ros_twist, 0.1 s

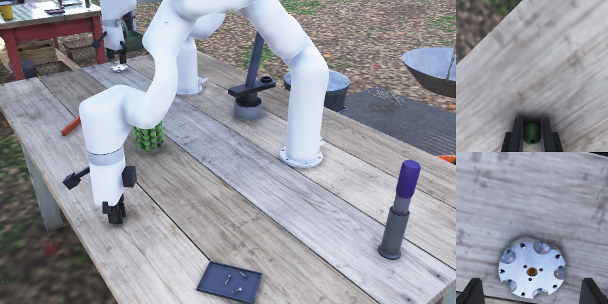R 189 -719 58, 0 0 -100, 20 -98 0, 85. L 620 283 28, 0 0 -100, -64 -76 0, 16. Camera 860 1068 644, -50 -70 -51, -81 59 0

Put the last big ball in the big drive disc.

right_twist: {linear: {x: 0.000, y: 0.000, z: 0.000}, angular: {x: 0.00, y: 0.00, z: 0.00}}
right_gripper: {position: 0.085}
left_twist: {linear: {x: -0.003, y: 0.001, z: 0.067}, angular: {x: 0.00, y: 0.00, z: 0.00}}
left_gripper: {position: 0.009}
